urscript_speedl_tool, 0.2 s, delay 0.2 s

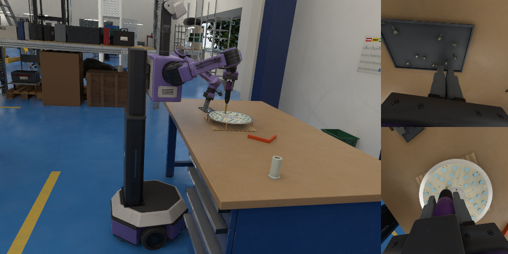R 276 293 1882, 1 97 23, 100 0 -6, 36. L 154 491 2138, -25 97 -6, 22 0 -98, 7. Base. Camera 523, 2 29 96, 100 -8 0

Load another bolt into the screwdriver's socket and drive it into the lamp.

speedl(in_tool([-0.004, 0.002, 0.005, 0.00, 0.00, 0.00]), a=5) # right
rq_move(255) # right
speedl(in_tool([0.009, -0.001, 0.025, 0.00, 0.00, 0.00]), a=5) # left
rq_move(232) # left
set_base([0.000, 0.000, 0.00])
